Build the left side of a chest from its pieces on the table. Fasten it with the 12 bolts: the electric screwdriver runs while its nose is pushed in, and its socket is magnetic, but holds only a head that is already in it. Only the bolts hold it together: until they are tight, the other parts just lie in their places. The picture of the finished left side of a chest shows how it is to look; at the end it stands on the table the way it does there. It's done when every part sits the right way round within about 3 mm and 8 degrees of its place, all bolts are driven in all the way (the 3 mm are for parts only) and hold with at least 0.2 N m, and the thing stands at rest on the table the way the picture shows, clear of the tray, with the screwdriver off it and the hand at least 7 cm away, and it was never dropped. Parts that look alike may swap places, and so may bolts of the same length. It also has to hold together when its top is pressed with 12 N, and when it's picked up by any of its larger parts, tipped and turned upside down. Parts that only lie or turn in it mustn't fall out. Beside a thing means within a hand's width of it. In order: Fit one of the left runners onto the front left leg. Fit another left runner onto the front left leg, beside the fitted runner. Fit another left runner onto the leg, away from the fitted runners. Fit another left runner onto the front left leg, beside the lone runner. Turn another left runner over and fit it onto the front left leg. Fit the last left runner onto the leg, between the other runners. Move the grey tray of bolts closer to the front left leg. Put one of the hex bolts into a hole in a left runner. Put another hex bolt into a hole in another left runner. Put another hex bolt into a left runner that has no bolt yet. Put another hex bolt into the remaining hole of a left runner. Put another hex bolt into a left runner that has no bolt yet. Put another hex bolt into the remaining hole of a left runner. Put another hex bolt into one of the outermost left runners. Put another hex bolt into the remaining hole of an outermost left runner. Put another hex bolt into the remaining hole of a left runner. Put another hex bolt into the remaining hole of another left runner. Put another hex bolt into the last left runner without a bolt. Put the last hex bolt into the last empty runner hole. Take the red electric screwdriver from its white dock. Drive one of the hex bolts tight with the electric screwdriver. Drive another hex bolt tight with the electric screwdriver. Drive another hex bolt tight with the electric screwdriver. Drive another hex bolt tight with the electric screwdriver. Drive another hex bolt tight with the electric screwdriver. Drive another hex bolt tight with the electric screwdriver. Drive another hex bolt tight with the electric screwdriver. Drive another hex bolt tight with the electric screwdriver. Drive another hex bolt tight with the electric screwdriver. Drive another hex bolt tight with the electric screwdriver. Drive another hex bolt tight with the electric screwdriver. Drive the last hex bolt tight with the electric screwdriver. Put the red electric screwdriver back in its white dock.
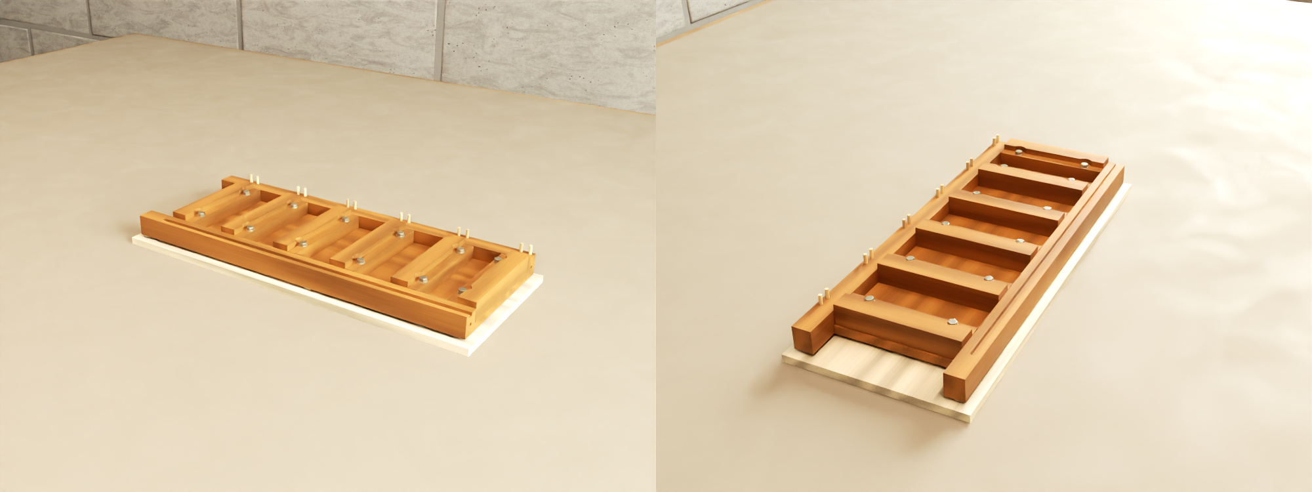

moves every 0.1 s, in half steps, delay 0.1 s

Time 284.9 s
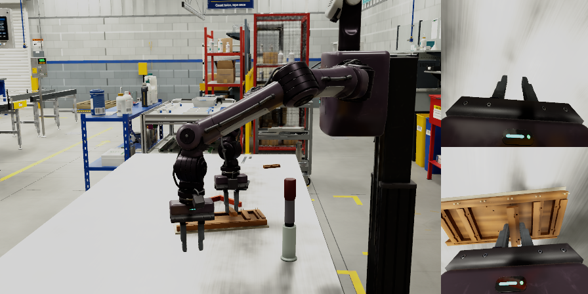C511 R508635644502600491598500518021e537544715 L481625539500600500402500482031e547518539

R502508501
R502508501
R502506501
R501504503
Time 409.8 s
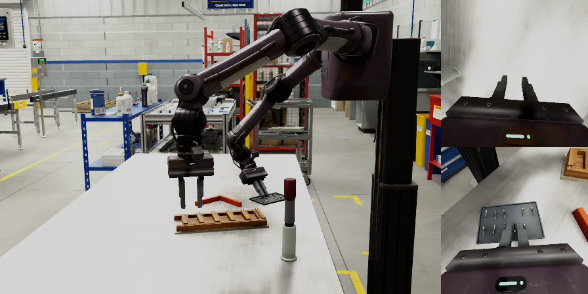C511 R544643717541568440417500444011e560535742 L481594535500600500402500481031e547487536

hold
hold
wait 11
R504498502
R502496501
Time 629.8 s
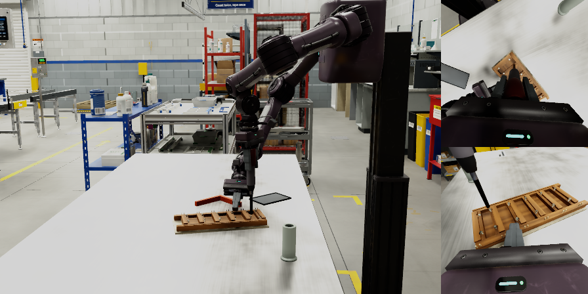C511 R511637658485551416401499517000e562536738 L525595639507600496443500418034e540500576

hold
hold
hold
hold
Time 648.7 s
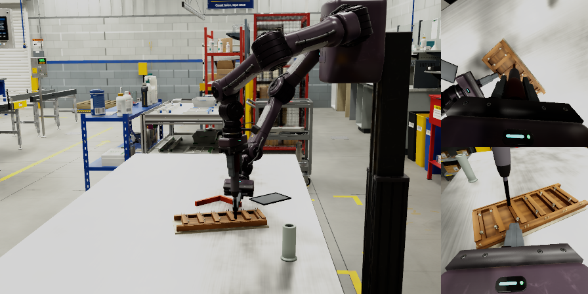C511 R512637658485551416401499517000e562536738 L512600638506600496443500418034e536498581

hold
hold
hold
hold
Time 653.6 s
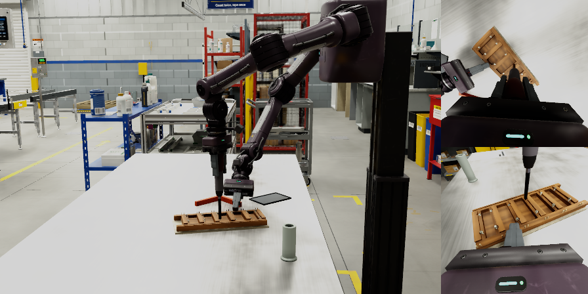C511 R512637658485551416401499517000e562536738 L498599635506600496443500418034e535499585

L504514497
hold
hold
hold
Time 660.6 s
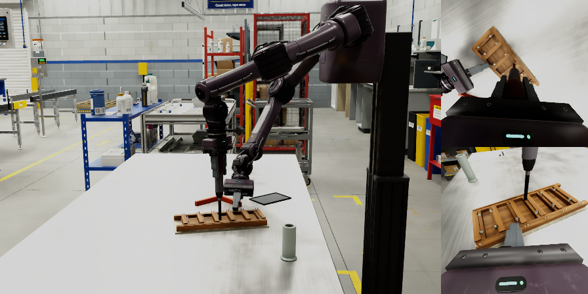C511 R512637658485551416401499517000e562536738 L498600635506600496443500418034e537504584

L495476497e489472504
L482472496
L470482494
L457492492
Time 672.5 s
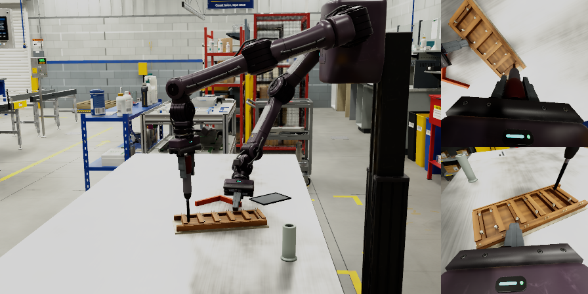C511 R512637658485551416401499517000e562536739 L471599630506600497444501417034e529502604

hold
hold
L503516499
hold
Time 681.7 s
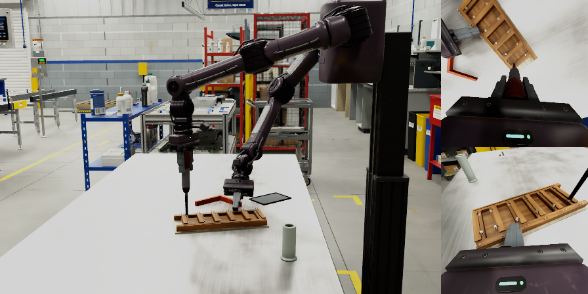C511 R512637658485551416401499517000e562536739 L469598645504600496444499417034e529501620

L505510498
L505510498
L505512498
hold
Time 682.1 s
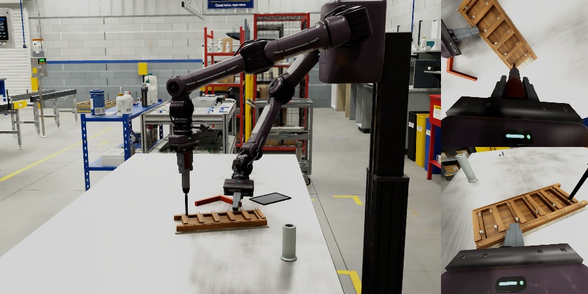C511 R512637658485551416401499517000e562536739 L469598646505600496444499417034e529502622

L506514496
hold
hold
hold
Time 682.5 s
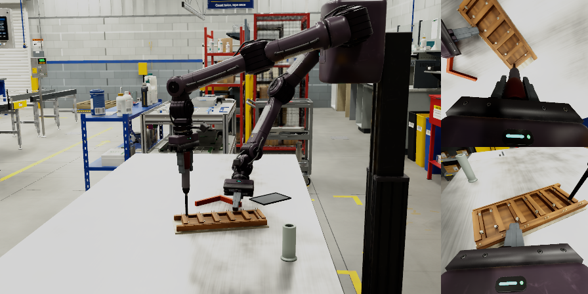C511 R512637658485551416401499517000e562536739 L469599645505600496444499417034e529502623

L505514498
hold
hold
hold
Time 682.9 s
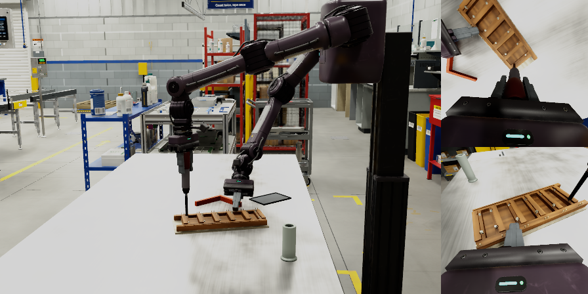C511 R512637658485551416401499517000e562536739 L469599646505600496444499417034e529502624

hold
L506514496
hold
hold
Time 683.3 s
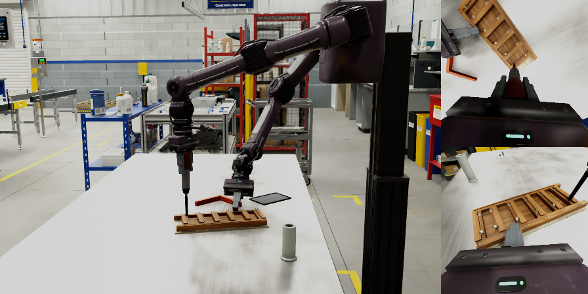C511 R512637658485551416401499517000e562536739 L469599645505600496444500417034e529502624

hold
L507514499
hold
hold
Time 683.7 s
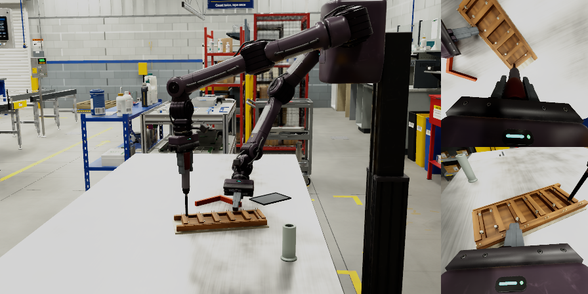C511 R512637658485551416401499517000e562536739 L469599646505600496444499417034e529502623

hold
L506514496
hold
hold
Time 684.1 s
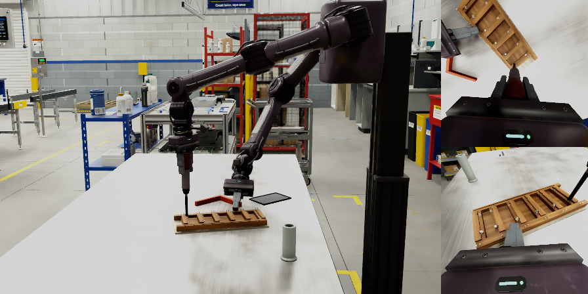C511 R512637658485551416401499517000e562536739 L469599645505600496444499417034e529502623

hold
L505514498
hold
L507514499
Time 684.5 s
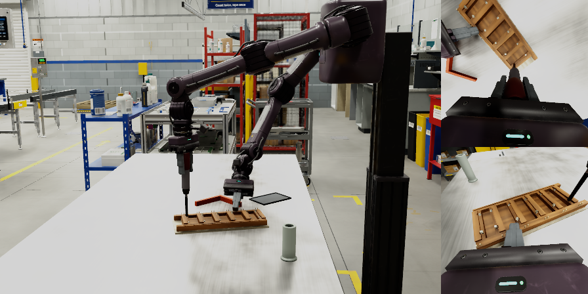C511 R512637658485551416401499517000e562536739 L469599645505600496444500417034e529502624

hold
L506514496
hold
hold
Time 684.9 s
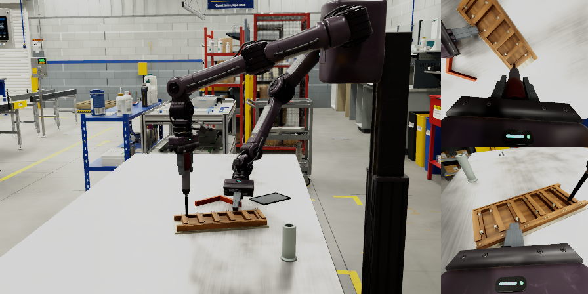C511 R512637658485551416401499517000e562536739 L469600646505600496444499417034e529502624

hold
L505514498
hold
L507514499
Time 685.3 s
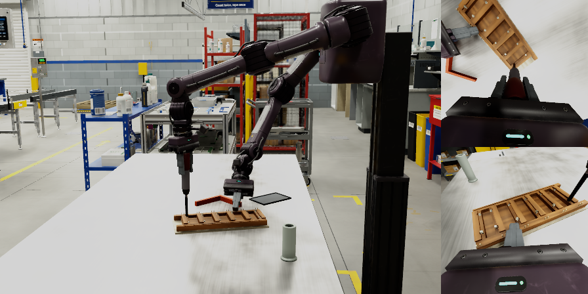C511 R512637658485551416401499517000e562536739 L469600645505600496444500417034e530502625

hold
hold
L506514496
hold
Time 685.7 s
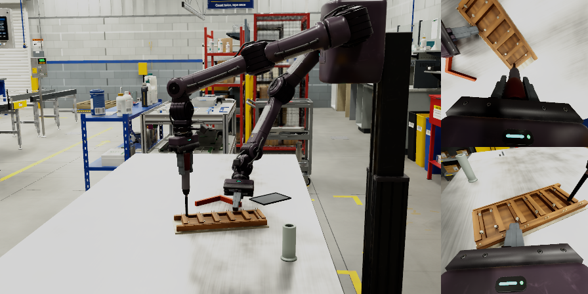C511 R512637658485551416401499517000e562536739 L469600646505600496444499417034e530503625

hold
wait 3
Le500498500
L508512497
L507506499
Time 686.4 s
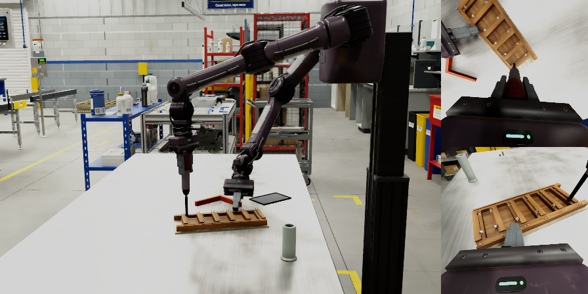C511 R512637658485551416401499517000e562536738 L469600645505600496444500417034e529502625

L505498498
L506486496
L512480497
L521476499
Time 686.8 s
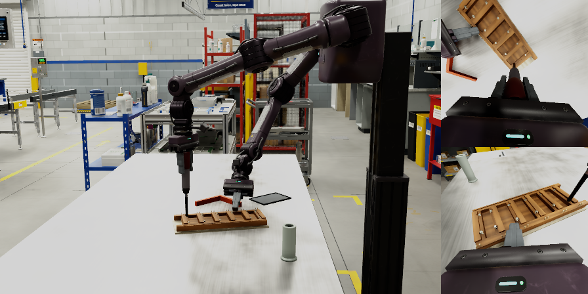C511 R511637658485551415401499517000e562536739 L469599646504600496444499417034e528500621

L533476501
L547484505503500499500
L554494508
L549500508
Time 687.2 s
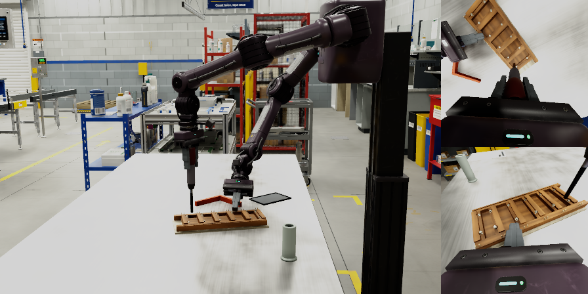C511 R511637658485551416401499517000e562536739 L475595646504600497444500417034e528498608

L537504507
L521504503
L510502503
hold
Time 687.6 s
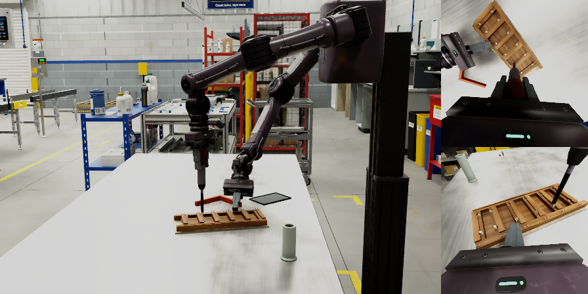C511 R511637658485551416401499517000e562536739 L483596647504600497444500417034e529499602

hold
L504498500
hold
hold
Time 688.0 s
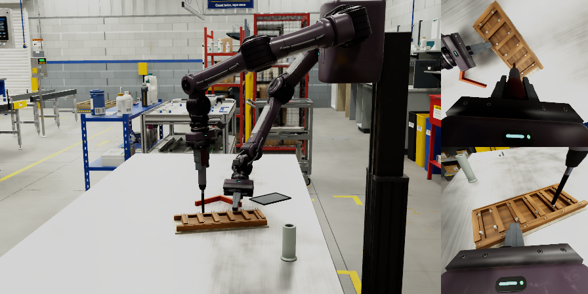C511 R511637658485551416401499517000e562536739 L483596647505600497444500417034e529499602

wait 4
L500498500
L498502499
L497508501
L499510502
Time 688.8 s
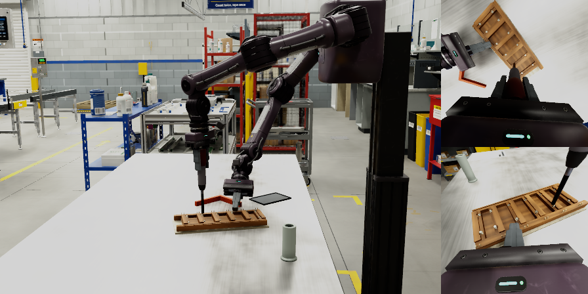C511 R511637658485551416401499517000e562536739 L483597647505600497444500417034e529499602

L502512501
L502512501
hold
L505512498
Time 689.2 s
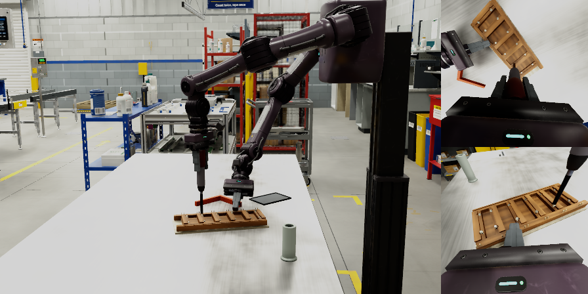C511 R512637658485551416401499517000e562536738 L482598648504600497444500417034e529500604

hold
L503510499
L504512497
hold
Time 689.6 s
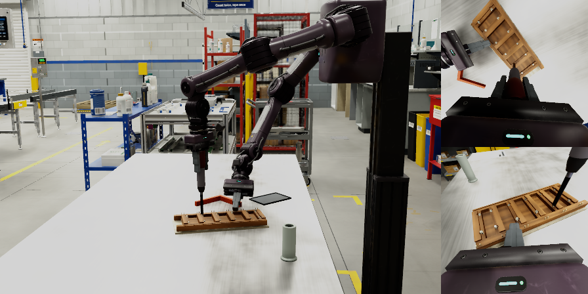C511 R512637658485551416401499517000e562536738 L482598648505600497444500417034e529500604

L505514498
L504514497
hold
hold
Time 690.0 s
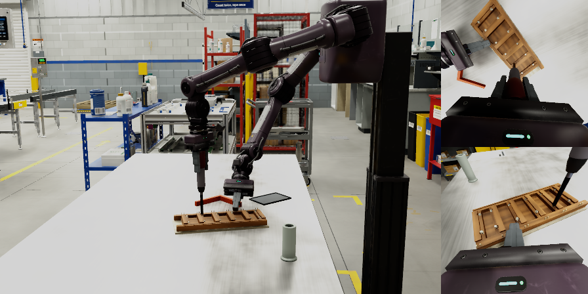C511 R512637658485551416401499517000e562536738 L482599648504600497444500417034e529500604

hold
hold
L505514498
hold
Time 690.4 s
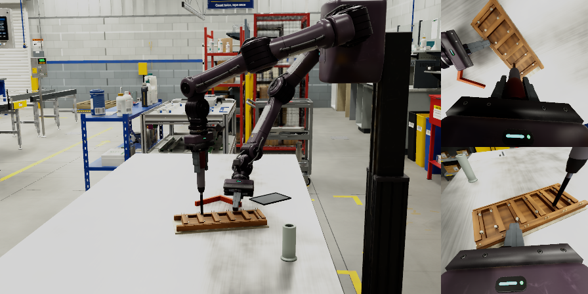C511 R512637658485551416401499517000e562536738 L482599648505600497444500417034e529500604

hold
hold
hold
hold
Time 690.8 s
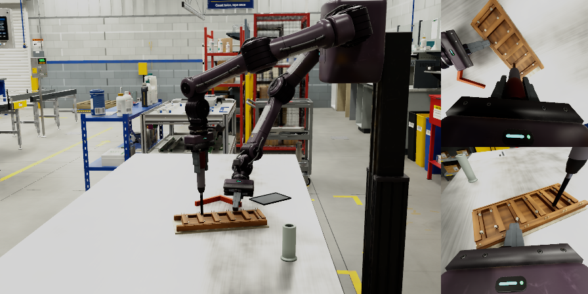C511 R512637658485551416401499517000e562536738 L482599648505600497444500417034e529500604

L504514497
hold
hold
hold
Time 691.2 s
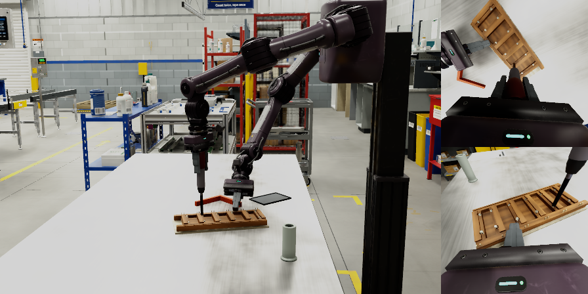C511 R512637658485551416401499517000e562536738 L482599648505600497444500417034e529500605

hold
L505514498
hold
hold
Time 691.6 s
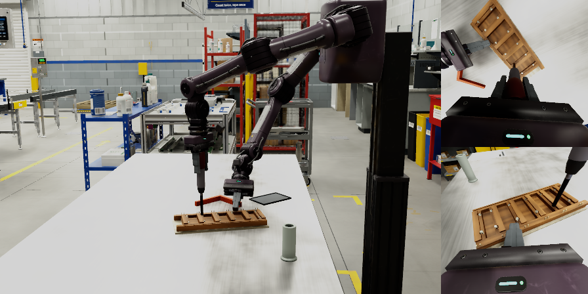C511 R512637658485551416401499517000e562536738 L482599648505600497444500417034e529501605

hold
hold
hold
L505514498
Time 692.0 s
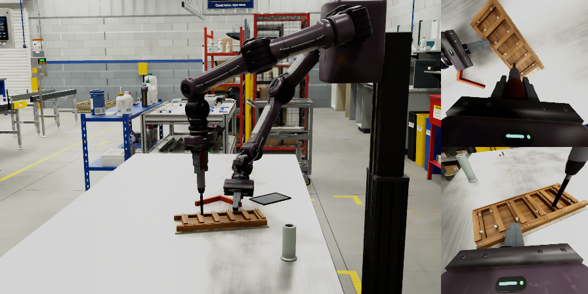C511 R512637658485551416401499517000e562536738 L482599648505600497444500417034e529501605

hold
hold
hold
hold
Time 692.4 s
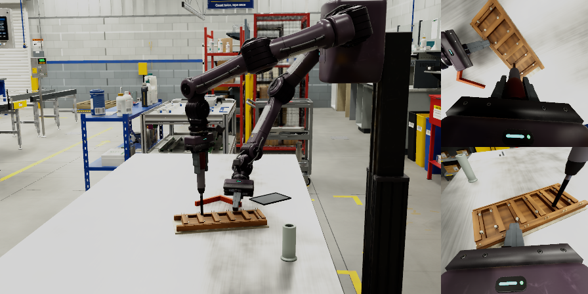C511 R512637658485551416401499517000e562536738 L482600648504600497444500417034e529501605

hold
L504514497
hold
hold
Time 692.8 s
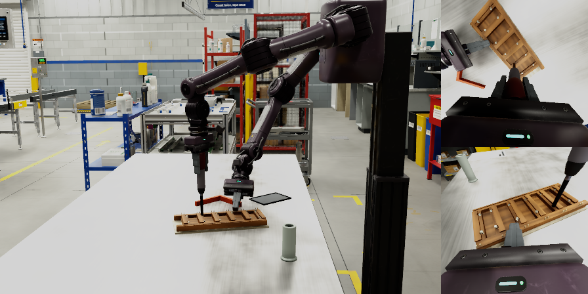C511 R512637658485551416401499517000e562536738 L482600648505600497444500417034e529501605

hold
L505514498
hold
hold
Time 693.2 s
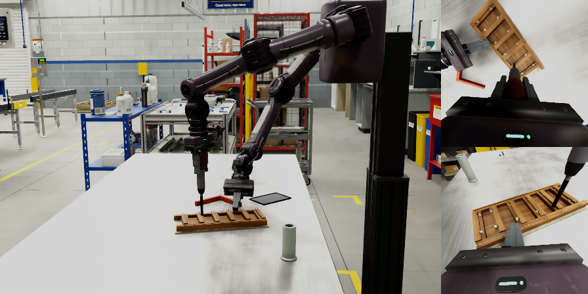C511 R512637658485551416401499517000e562536738 L482600648505600497444500417034e529501605

hold
hold
hold
hold
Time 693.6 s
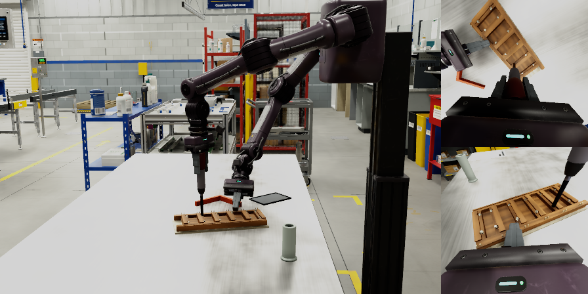C511 R512637658485551416401499517000e562536738 L482600648505600497444500417034e529501605

hold
Le507520504
hold
hold
hold
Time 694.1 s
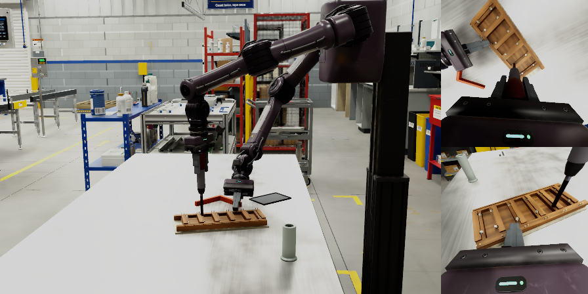C511 R512637658485551416401499517000e562536738 L482600648504600497444500417034e530503605

hold
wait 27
L505508498
L505500498
L503486499
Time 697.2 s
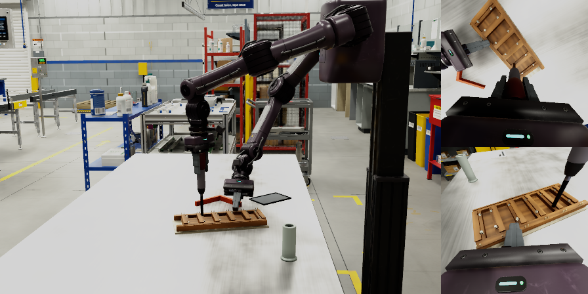C511 R512637658485551416401499517000e562536738 L482600648504600497444500417034e530503604

L507478499
L515474501
L527474504
L543484508
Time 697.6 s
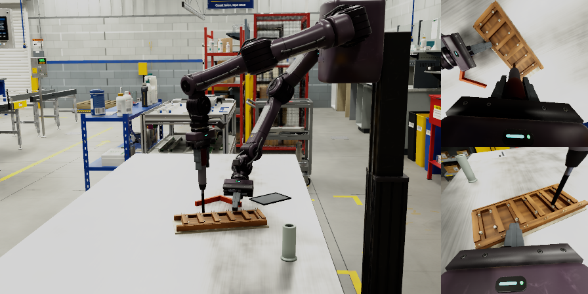C511 R511637658485551415401499517000e562536739 L484596648504600497444500417034e530501601

L551494509e504494478
L547500509
L537504507500500500500e503496490
L522506504
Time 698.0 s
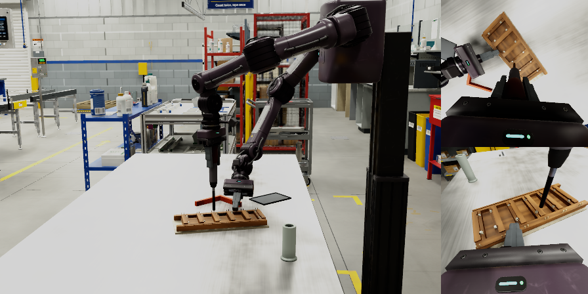C511 R511637658485551416401499517000e562536739 L494595649504600497444500417034e531500596

L510502503
L504500502
hold
hold
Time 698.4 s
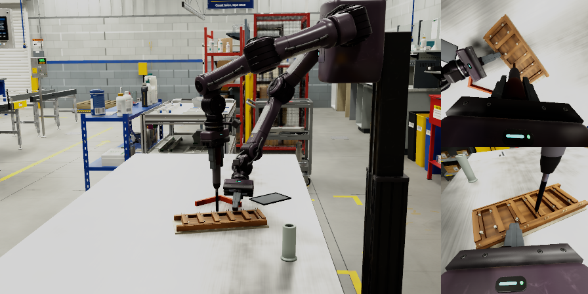C511 R511637658485551416401499517000e562536738 L496596650504600497444500417034e531500595

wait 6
L502500501
L502504501
L502508501
L503510499
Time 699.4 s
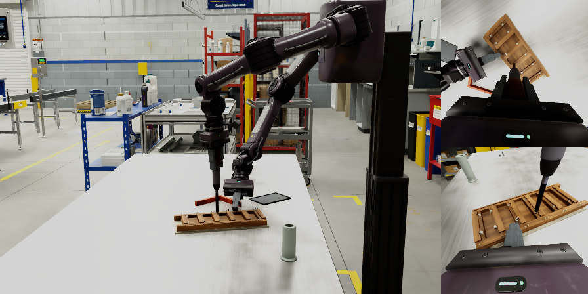C511 R511637658485551416401499517000e562536738 L495597650504600497443500418034e531501595

L503514499
hold
L503510499
L503512499
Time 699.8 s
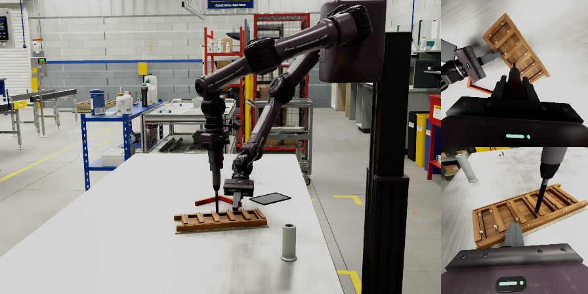C511 R512637658485551416401499517000e562536738 L495598650504600497444500417034e531501596

L503510499
L504510497
L504512497
hold
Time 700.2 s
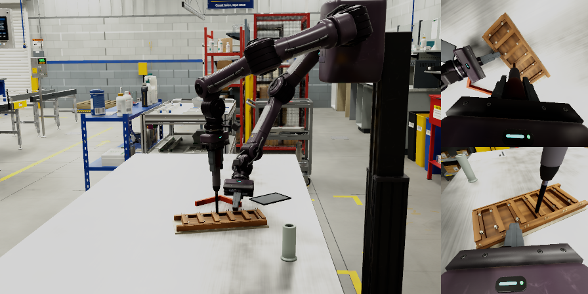C511 R512637658485551416401499517000e562536738 L495598650504600497444500417034e531501596

L504514497
hold
hold
hold
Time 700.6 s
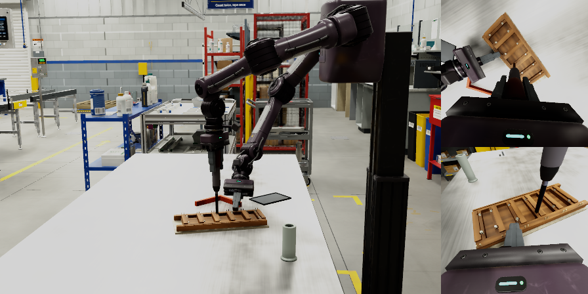C511 R512637658485551416401499517000e562536738 L495599650504600497444500417034e531501597

L504514497
hold
hold
hold
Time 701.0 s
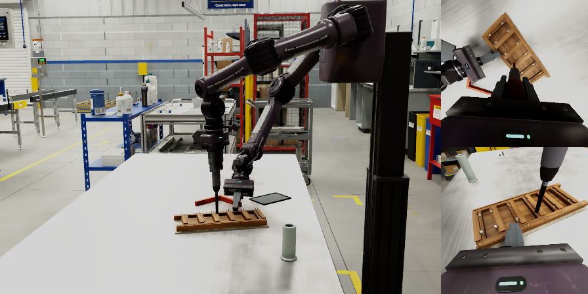C511 R512637658485551416401499517000e562536738 L495599650504600497444500417034e531502597

L504514497
hold
hold
hold
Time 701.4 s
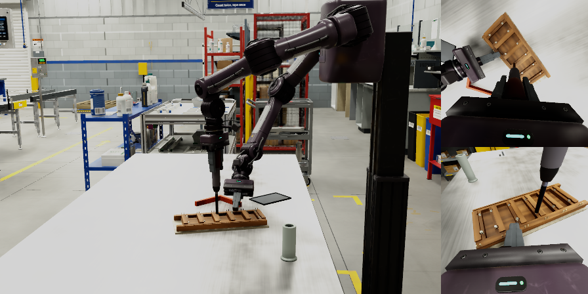C511 R512637658485551416401499517000e562536738 L495599650504600497444500417034e531502597

L504514497
hold
hold
hold
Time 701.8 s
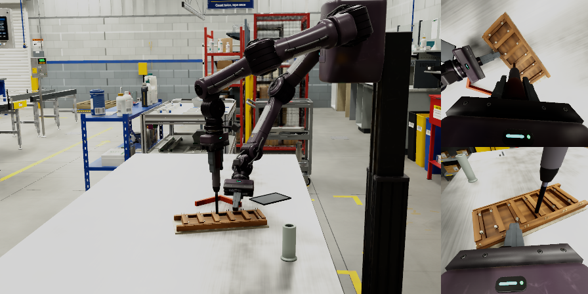C511 R512637658485551416401499517000e562536738 L495599650504600497444500417034e531502597

L504514497
hold
hold
hold
